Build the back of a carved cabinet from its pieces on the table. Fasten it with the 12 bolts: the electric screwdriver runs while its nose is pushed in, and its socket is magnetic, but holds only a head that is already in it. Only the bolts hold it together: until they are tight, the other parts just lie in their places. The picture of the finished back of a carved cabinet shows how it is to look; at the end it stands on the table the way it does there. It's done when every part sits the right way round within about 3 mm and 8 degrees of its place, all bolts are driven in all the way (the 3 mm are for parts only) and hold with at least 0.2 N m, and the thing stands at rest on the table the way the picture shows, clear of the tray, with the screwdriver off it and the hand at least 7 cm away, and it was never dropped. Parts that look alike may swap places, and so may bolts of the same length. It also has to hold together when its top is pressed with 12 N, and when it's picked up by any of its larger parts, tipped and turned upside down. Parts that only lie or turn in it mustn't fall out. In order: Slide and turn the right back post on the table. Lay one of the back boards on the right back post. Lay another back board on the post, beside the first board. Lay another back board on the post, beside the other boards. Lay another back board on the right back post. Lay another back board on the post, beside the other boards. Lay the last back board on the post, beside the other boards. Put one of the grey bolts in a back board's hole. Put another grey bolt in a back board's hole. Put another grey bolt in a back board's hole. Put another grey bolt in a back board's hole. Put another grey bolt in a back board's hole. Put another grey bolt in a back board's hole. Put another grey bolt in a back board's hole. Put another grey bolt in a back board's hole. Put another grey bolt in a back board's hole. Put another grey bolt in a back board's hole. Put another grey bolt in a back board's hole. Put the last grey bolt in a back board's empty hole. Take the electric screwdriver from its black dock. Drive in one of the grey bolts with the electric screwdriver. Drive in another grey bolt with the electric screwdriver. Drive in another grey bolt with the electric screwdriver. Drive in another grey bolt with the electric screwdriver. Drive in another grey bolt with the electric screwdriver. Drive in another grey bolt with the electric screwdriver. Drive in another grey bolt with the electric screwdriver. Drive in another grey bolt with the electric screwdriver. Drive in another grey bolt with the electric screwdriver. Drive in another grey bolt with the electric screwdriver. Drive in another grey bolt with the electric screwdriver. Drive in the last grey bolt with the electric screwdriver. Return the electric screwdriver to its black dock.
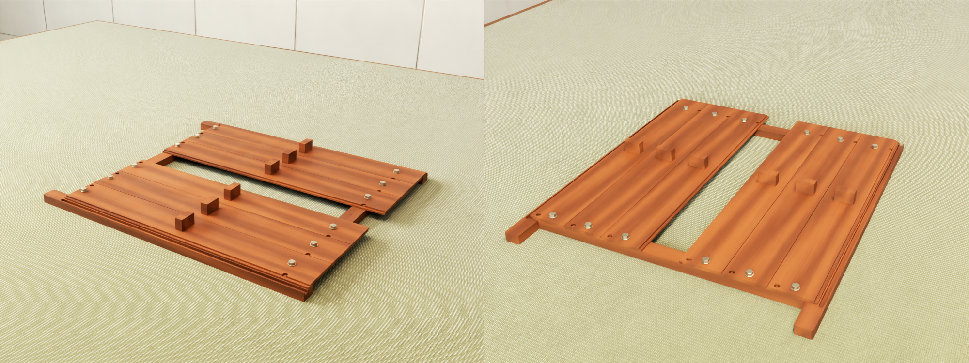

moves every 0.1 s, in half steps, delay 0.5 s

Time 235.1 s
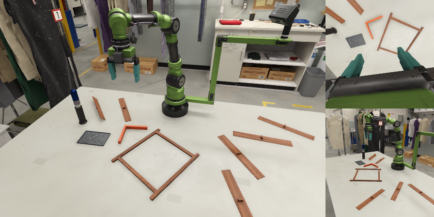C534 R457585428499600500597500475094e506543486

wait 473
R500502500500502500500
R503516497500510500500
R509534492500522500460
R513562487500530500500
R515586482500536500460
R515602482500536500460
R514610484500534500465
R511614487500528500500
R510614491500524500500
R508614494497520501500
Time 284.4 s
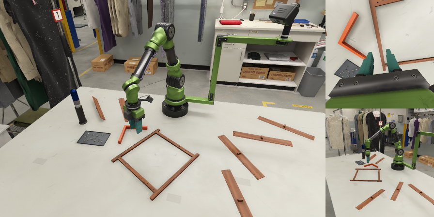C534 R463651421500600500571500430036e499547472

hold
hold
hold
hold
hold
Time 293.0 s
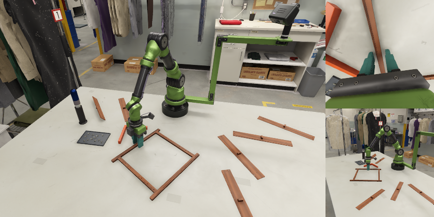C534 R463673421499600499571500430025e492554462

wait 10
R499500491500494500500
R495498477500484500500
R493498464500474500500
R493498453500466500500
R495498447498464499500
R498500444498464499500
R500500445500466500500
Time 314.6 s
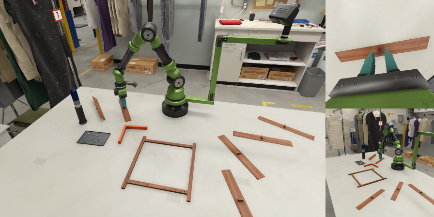C534 R432667504500600500533500405030e480550487

hold
R500500500500500500470
hold
hold
hold
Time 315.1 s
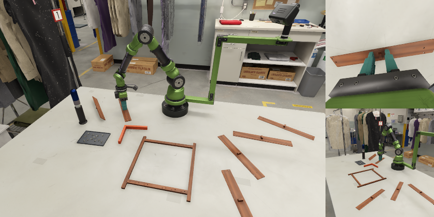C534 R432672504499600500532500405030e477553486

hold
hold
hold
hold
hold
hold
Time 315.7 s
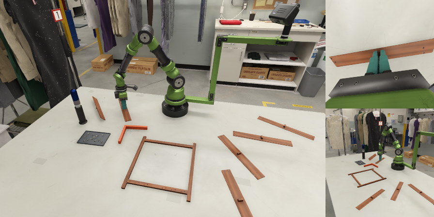C534 R432672504499600500532500405007e477553486

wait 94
R501490498
R499474497
R497456484500490500500
R492440463500472500500
R486448436500452500500
R484472412500436500500
R486492400500428500500
R492500396500424500500
R498500394500426500500
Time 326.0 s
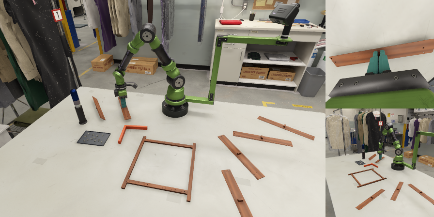C534 R432667503499600500535500406007e481550486

R505498392498428499500
R512498392498428499500
R517498394500428500500
R525500397500430500500
R531502397498432499500e507508468
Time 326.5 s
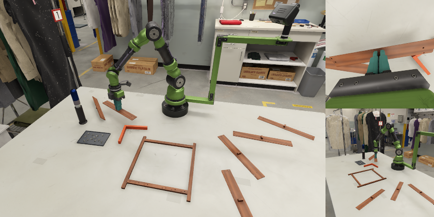C534 R429660480499600500580501440007e486549483

R537502399498432499500
R543502400498432499500
R548504404500434500500
R552504404500436500500
R558504406498436499500
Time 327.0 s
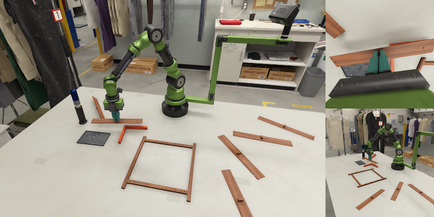C534 R433659452500600500600500502007e486550476

R564502412498436499500
R568498418498438499500
R569494422500440500500
R565498435500446500500
R557510452500458500500
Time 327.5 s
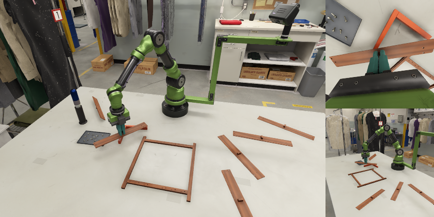C534 R444660425500600500580500560007e487553467

R540522469498472499500
R520530484498486499500
R508524494500494500500
hold
R500502500
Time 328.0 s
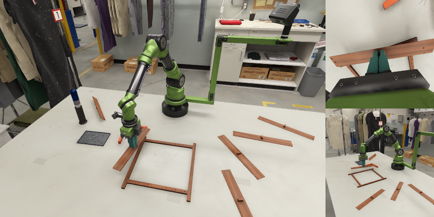C534 R462660404500600500535500594007e490556460

hold
hold
hold
hold
hold
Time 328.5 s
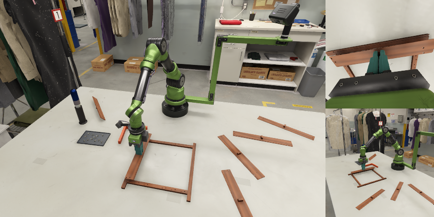C534 R468665400500600500522500598007e490559456

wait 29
R500502500
R501514498498502499500
R501524498499502497500
R501522498
R498514499
R500508500
R500506500
hold
hold
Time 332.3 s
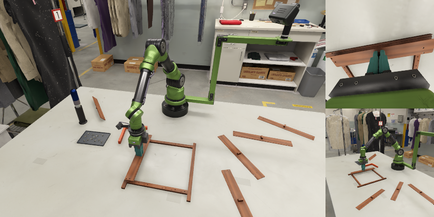C534 R468668400501600499523501597007e489560455

hold
hold
hold
hold
hold
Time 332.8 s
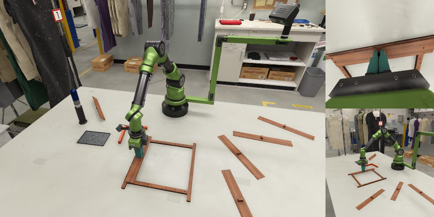C534 R468670399501600499523500597007e488561454

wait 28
R500502500500500500517
hold
hold
hold
hold
hold
hold
hold
hold
hold
hold
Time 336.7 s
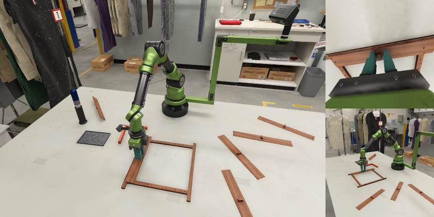C534 R468670400501600499523500597024e488561454

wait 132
R500496500
R502480501
R508462496500502500500
R532450486500514500500
R560450474500526500504
R583468463500536500500
R596490455500542500518
R603502453500546500500
R603504453500546500518
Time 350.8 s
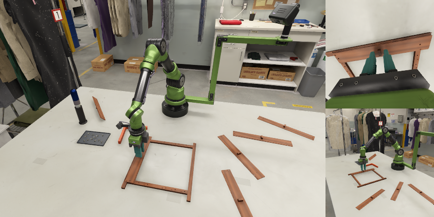C534 R469665399501600499524500597024e490559455

R604502455500544500500
R605502458500542500513
R609502461500542500500
R609502461500542500500
R609500466500540500500
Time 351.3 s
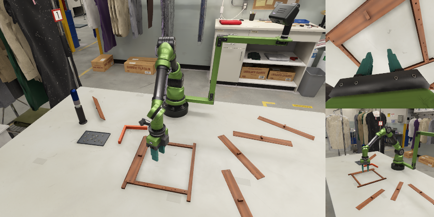C534 R493659388501600499557501582049e502557453

R608500468500538500500
R608498469500536500500
R607496471500536500504
R607498473500534500500
R604502474501532498500
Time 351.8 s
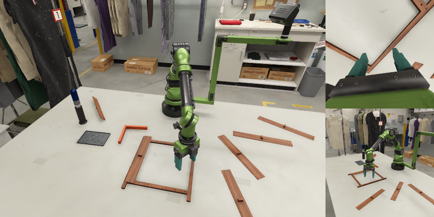C534 R521660377500600499584501554069e516562445

R590502478501528498500
R571502484500522500500
R546510490498514499497
R523516493498506499500
R510512497
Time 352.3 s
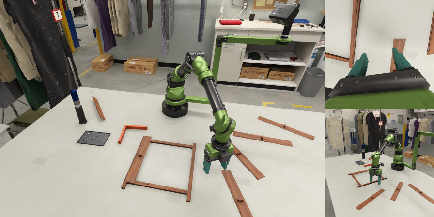C534 R550659370499600500597501524069e531570440

R503506499
hold
hold
hold
hold
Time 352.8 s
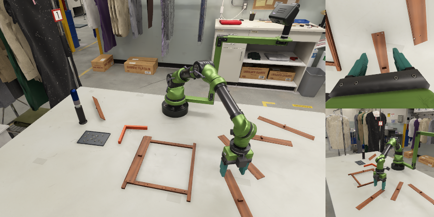C534 R564662367500600500600500510070e540578436

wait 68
R500500500500500500486
R502510501
R502524501500502500500
R502534501
R502536501
R502534501
R500526500
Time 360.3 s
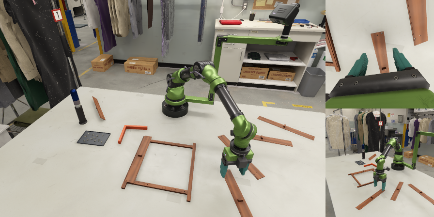C534 R564662367500600499599500510070e540579436

R500520500
R500516500
R500510500
hold
hold
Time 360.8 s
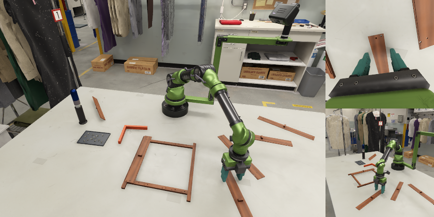C534 R565670367500600500600500509056e541582434

hold
hold
hold
hold
hold
hold
hold
hold
hold
R500504500
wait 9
R500504500500500500460
R500504500500500500460
R500504500500500500460
hold
R500504500500500500460
R500504500500500500490
R500504500500500500490
R500504500500500500490
